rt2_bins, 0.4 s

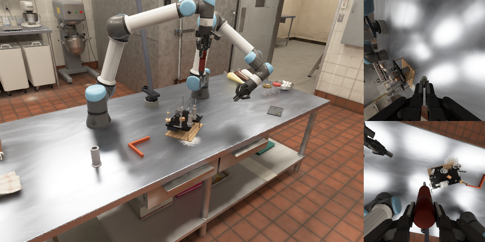R 365 126 442, -1 -2 -100, 26 -97 1, 37. L 463 370 136, -25 -68 -69, 47 54 -70, 4. Camera 1461 -911 775, -68 56 -46, 62 79 4

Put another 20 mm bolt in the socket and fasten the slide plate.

0 128 128 128 128 128 128 254 117 100 136 127 174 162 255
